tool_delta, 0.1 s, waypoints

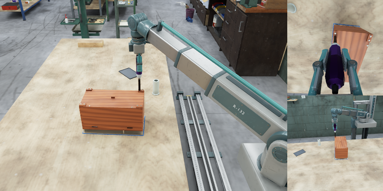R -22 582 1153, 2 100 0, 9 0 -100, 29. Base. Camera 899, 0 55 84, 100 0 0

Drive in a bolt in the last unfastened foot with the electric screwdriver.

R499500501499500502471 B500499500
